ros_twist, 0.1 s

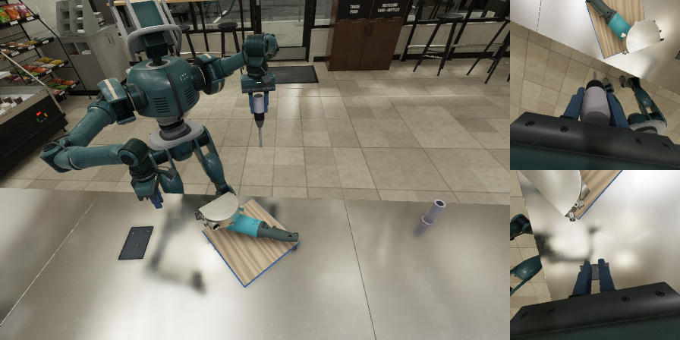R 506 -258 1021, 0 1 -100, 87 -48 0, 14. L 493 177 1198, 0 0 -100, -53 -85 0, 38. Base. Camera 1138 -289 1618, -62 41 -67, 59 80 -6

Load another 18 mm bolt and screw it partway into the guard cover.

right_twist: {linear: {x: 0.000, y: 0.000, z: 0.000}, angular: {x: 0.00, y: 0.00, z: 0.00}}
right_gripper: {position: 0.014}
left_twist: {linear: {x: 0.000, y: 0.000, z: 0.000}, angular: {x: 0.00, y: 0.00, z: 0.00}}
left_gripper: {position: 0.000}
cmd_vel: {linear: {x: 0.025, y: 0.039}, angular: {z: -0.23}}
